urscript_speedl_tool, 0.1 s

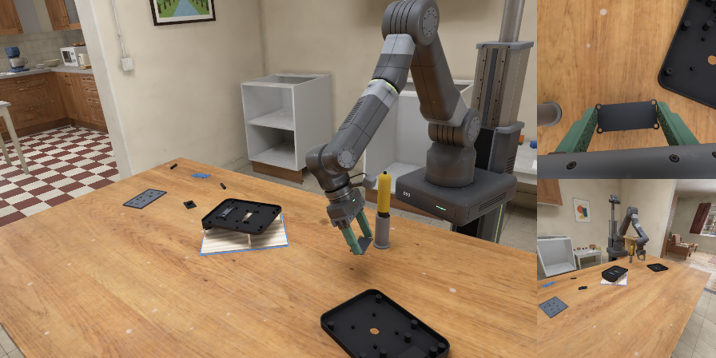R 191 528 788, 36 90 -22, -52 0 -85, 72. Base. Camera 630, -3 40 92, 100 8 0

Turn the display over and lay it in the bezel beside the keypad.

speedl(in_tool([-0.196, -0.027, -0.107, 0.02, 0.01, -0.06]), a=5)
rq_move(97)
set_base([0.000, 0.000, 0.00])
